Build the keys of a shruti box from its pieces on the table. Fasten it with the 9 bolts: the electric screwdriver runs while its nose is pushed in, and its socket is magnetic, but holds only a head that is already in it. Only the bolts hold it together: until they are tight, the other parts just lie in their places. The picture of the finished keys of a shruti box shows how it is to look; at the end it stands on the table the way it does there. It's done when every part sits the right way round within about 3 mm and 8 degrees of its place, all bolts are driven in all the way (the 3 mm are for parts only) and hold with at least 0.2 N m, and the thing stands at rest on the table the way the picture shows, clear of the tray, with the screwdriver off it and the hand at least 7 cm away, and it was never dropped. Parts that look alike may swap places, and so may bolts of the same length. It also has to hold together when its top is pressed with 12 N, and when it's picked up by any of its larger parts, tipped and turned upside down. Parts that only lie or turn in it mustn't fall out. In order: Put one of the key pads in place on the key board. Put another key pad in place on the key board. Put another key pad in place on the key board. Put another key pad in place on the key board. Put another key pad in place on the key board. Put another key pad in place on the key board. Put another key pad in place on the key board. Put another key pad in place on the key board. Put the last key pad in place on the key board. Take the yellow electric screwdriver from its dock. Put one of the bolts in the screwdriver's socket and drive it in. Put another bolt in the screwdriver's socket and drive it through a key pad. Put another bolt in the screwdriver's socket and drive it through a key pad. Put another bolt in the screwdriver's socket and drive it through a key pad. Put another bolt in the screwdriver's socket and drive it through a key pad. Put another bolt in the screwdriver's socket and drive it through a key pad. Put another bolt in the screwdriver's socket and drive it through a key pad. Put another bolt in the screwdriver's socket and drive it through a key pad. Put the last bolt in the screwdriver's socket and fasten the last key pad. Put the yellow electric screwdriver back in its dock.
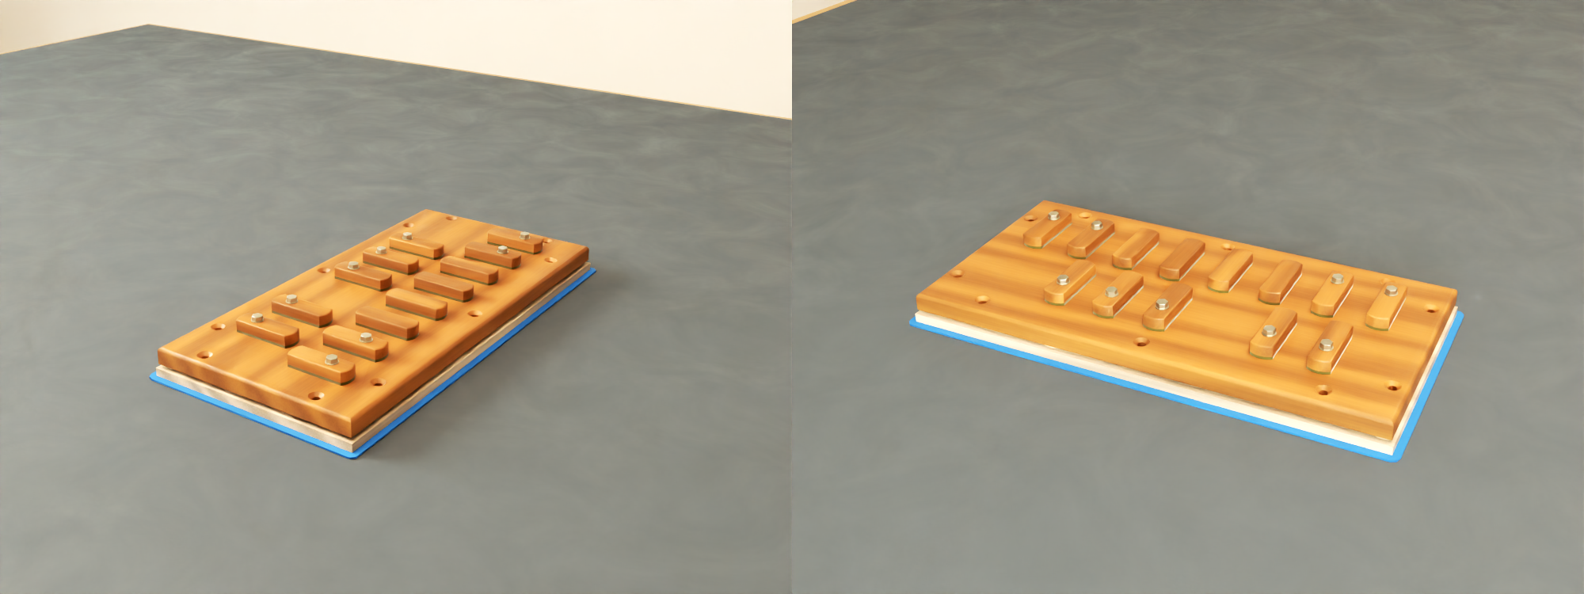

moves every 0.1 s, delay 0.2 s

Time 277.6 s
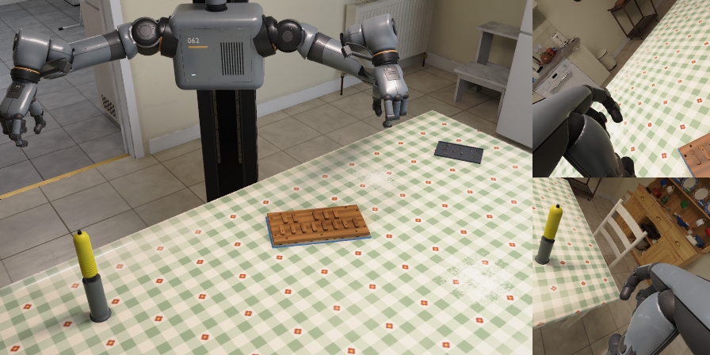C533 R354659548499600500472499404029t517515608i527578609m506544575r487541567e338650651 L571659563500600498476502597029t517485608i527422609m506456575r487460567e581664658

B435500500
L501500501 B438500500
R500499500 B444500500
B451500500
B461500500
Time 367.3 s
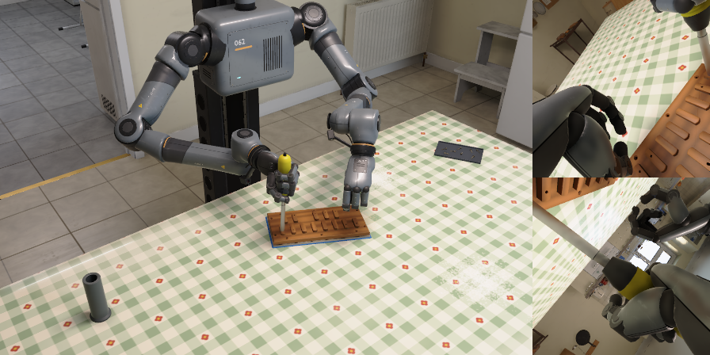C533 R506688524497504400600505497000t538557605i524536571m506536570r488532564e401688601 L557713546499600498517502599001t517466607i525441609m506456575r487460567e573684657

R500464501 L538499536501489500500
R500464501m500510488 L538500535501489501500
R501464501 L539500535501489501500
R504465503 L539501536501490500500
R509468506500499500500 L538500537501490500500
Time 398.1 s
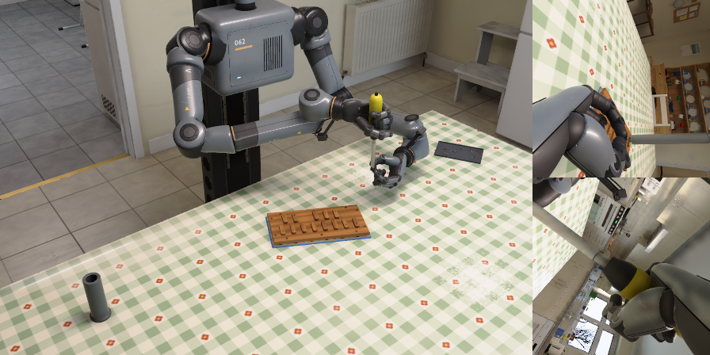C533 R576668561552510415585490551000t538557605i524536571m506536570r488532564e445685586 L569711581407476473488449585000t518459607i524448609m506456569r487459561e559708688

R501500501
R502500502500500501500
R504500503499500503500
R507499505497500505500
R509498506496500507500
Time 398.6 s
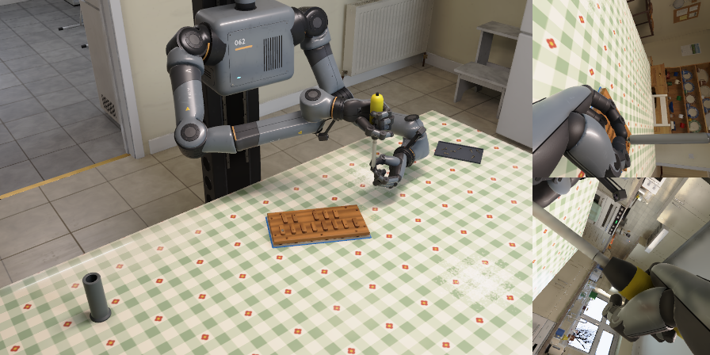C533 R576668562552510415585490551000t538557605i524536571m506536570r488532564e446685586 L569711581407476473488450585000t517459607i524448609m506456569r487459561e559708688

R510499507496500508500 Li500505497
R510499507495500508500e511481490
R510500507496499508500
R509500506496500508500 Lt501498499
R509501506496500508500
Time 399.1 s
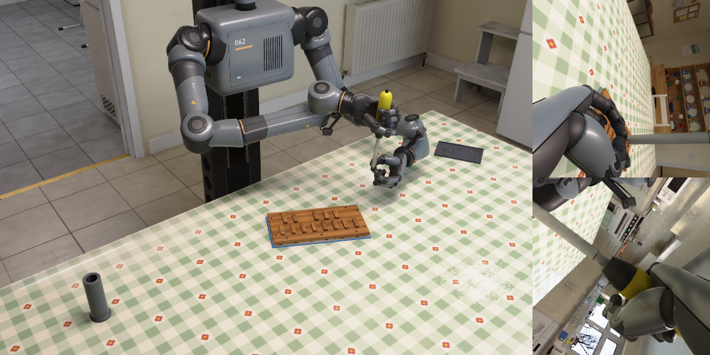C533 R582668565551510414586506551000t538557605i524536571m506536570r488532564e452676581 L569711581407476473488450585000t517459607i524448609m506456569r487459561e559708688

R510501507496500508500
R506500505498500505500r499512490
R502499502m500510486
hold
hold
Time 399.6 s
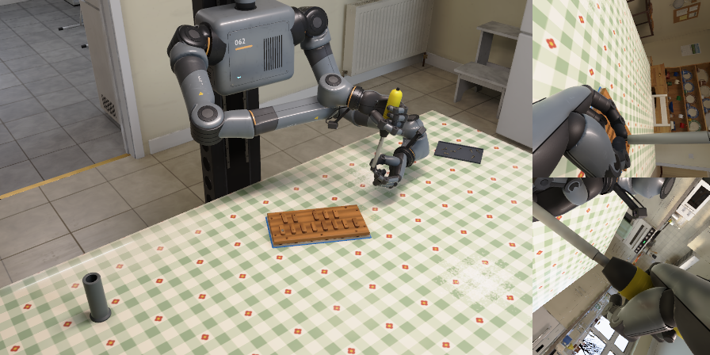C533 R586669568549510414584520550000t538557605i524536571m506536570r488532564e458671580 L569711581407476473488450586000t517459607i524448609m506456569r487459561e559708688

hold
hold
R501499501499500502500
R503500502499500503500
R503500502499500503500
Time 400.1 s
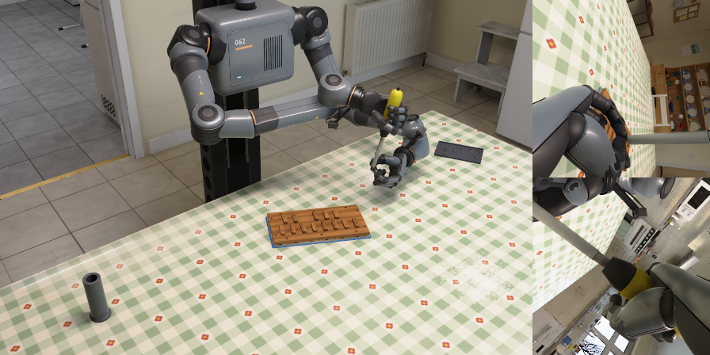C533 R586669568550510414584521550000t538557605i524536571m506536570r488532564e458670579 L569711581407476473488450585000t517459607i524448609m506456569r487459561e559708688

hold
hold
R499498500
R499497500
Rm500510487
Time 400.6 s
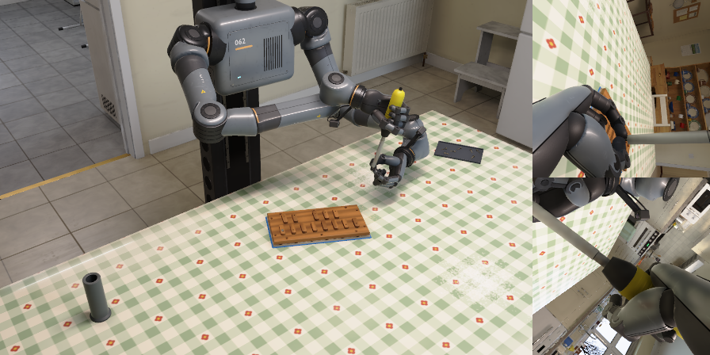C533 R587669568549510413583523550000t538557605i524536571m506536570r488532564e459669579 L569711581407476473488450585000t517459607i524448609m506456569r487459561e559708688

R500497500
hold
hold
hold
hold
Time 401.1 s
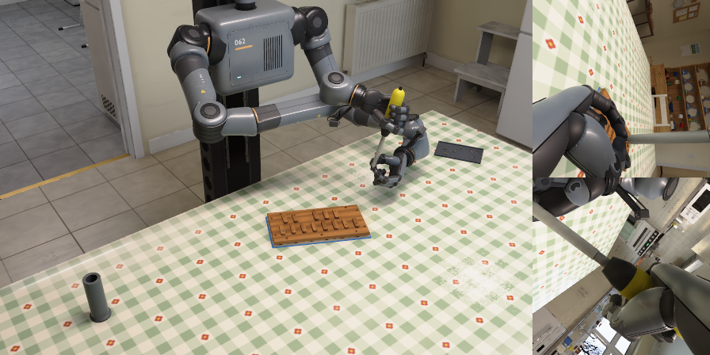C533 R587668568549510414583523550000t538557605i524536571m506536570r488532564e459669579 L569710581407476473488450586000t518460607i524448609m506456569r487459561e559708688

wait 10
Li500503497
Lt500499500i500501499
R499500500 Lt500501500i500499500
R500499500r499511490 Li500499500
R500498500 Lt500503500i500498500
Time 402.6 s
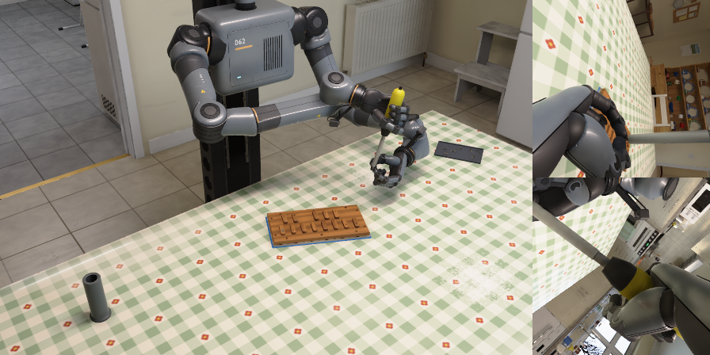C533 R587668568549510414583523550000t538557605i524536571m506536570r488532564e459669579 L569711581407476473488450585000t518460607i524448609m506456569r487459561e559708688

R500494501 Lt500503500i500498500
R500490501 L500500501t500505500i500495500
R497486498500501500500 L506500506i501495500m500500503r500500503
R491485494501502500500 L513499512t500503500m500500505r500501504
R479490487501505499500 L520497518m500500505r500501504
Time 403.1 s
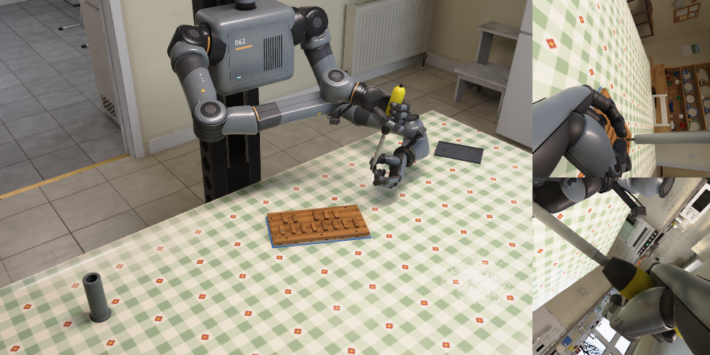C533 R587665568549510413583523550000t538557605i524536571m506536570r488532564e459667578 L569711581407476473488450585000t518464607i525444609m506456569r487459561e559708688

R466498480501508497500 L523495521t500501500r500500503
R458502475501509497500 L523494518501503495500m500500502r500500502
R456502475501510497500m500510488 L521494511503508488500
R456502476501510496500e464507500 L510496496504512481500
R457503476501510496500 L497500482504514476500
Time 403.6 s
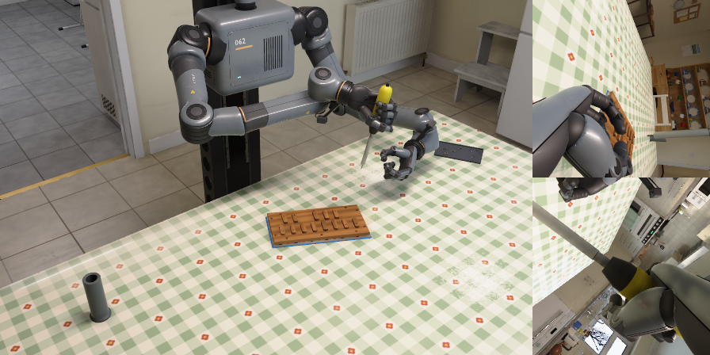C533 R571663558539509408590519540000t538557605i524536571m506536570r488532564e445670577 L580709591405481475488449585001t517466607i525441609m506456574r487460566e567705691

R457502475501510497500 L487501473503514474500
R456502475500510497500 L483502471501514474500
R456503475500510496500 L482502471500515474500
R457503474500510496500 L483503470499515473500
R457503474499511497500e468500509 L483503470497515473500
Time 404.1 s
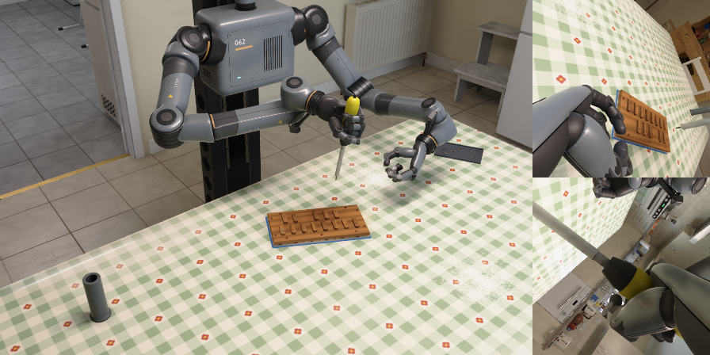C533 R547664545523507403596513524000t538557605i524536571m506536570r488532564e426673579 L577712580403525501488451586001t517466607i525441609m506456575r487460566e577694676

R456504474499511497500 L482503471495514474500
R456504475499510496500 L481503472493514474500
R458504476499509497500e471498511 L480504473492514475500
R464511479499508498500 L480504473491514475500
R471521484499507498500 L480505474490514476500
